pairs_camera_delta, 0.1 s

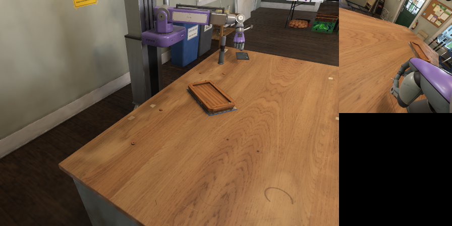R 536 -460 1669, 13 83 54, -22 56 -80, 0, tips 18 43 103, 20 53 103, 7 32 70, -8 29 64, -17 31 56. Base. Camera 698, -2 -82 -58

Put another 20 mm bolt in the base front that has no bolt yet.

position x=-29 y=+25 z=-40 rotation rx=-1.6 ry=-5.6 rz=+0.1 thumb thumb_x=+1 thumb_y=+5 thumb_z=-3 index index_x=+1 index_y=-4 index_z=-2 middle middle_x=+0 middle_y=+0 middle_z=+0 ring ring_x=+0 ring_y=+0 ring_z=-1 little little_x=+1 little_y=-1 little_z=+1 | base forward=+0 left=+0 turn_left=+0.0
